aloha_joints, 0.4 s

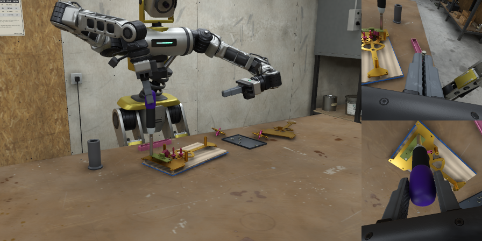R joints 122 47 -126 90 -63 69 143, 502 -243 219, 9 18 -98, -94 34 -2, 34. L joints 45 54 -54 95 -37 68 -86, 407 115 185, -17 -96 -21, -98 17 0, 2. Torso joints 373. Base. Camera 1568 -702 450, -85 46 -25, 47 88 -1
[0.787, 0.950, -0.948, 1.656, -0.647, 1.181, -1.500, 0.02, 2.122, 0.814, -2.195, 1.573, -1.091, 1.209, 2.492, 0.31, 0.373, 0.000, 0.000, 0.000]

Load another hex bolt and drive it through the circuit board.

[0.788, 0.949, -0.948, 1.655, -0.648, 1.182, -1.499, 0.03, 2.113, 0.821, -2.190, 1.566, -1.079, 1.204, 2.478, 0.22, 0.373, 0.000, 0.000, 0.000]
